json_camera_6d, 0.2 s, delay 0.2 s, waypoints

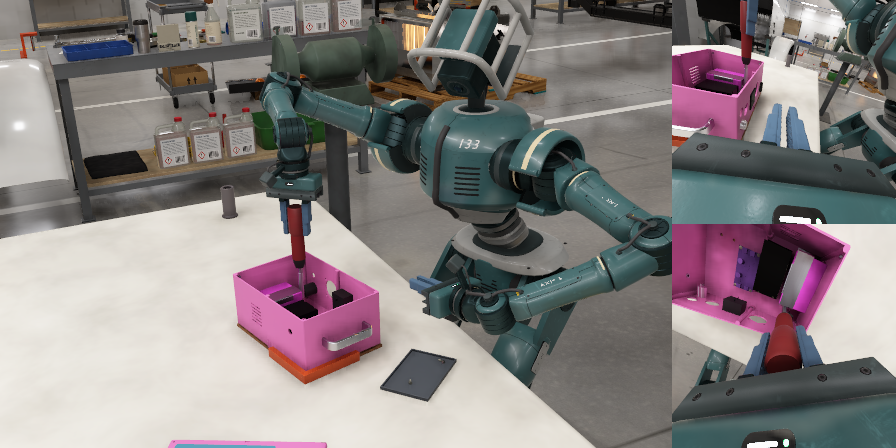R -83 10 1651, 4 94 35, -94 -9 34, 34. L 165 118 1546, -57 -20 80, 82 -25 52, 9. Base. Camera 833, -5 -93 -38
{"right": {"position": [-0.083, 0.010, 1.651], "rotation": [-0.349, 0.344, -0.871, -0.936, -0.086, 0.342], "gripper": 0.034}, "left": {"position": [0.165, 0.118, 1.546], "rotation": [-0.096, -0.949, -0.301, 0.818, -0.247, 0.519], "gripper": 0.009}, "base": [0.000, 0.000, 0.000]}

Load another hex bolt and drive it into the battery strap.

{"right": {"position": [-0.085, 0.013, 1.653], "rotation": [-0.344, 0.356, -0.869, -0.938, -0.090, 0.335], "gripper": 0.000}, "left": {"position": [0.166, 0.118, 1.546], "rotation": [-0.094, -0.948, -0.303, 0.818, -0.247, 0.519], "gripper": 0.009}, "base": [0.000, 0.000, 0.000]}
